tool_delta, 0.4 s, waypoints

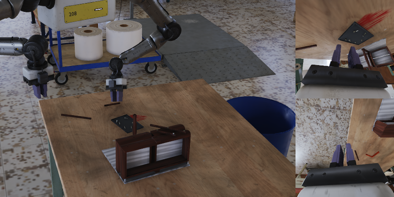R -367 755 1469, 0 100 0, 81 0 59, 12. L -132 1082 2053, 5 87 -50, 87 -28 -40, 23. Base. Camera 1174, 1 46 89, 100 -2 0

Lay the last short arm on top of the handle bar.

R500500500500500501500 L573426502521527469500 B500500500
